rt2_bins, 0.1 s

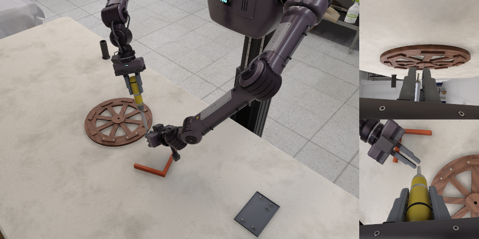R 435 -204 998, 13 42 -90, 63 -73 -25, 29. L 461 -110 839, -5 -82 -57, 99 -12 9, 9. Base. Camera 950 569 1739, -50 -51 -70, -71 70 -1

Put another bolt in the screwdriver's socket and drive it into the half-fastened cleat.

0 135 120 130 124 132 120 255 127 139 130 133 137 138 233 128 128 128
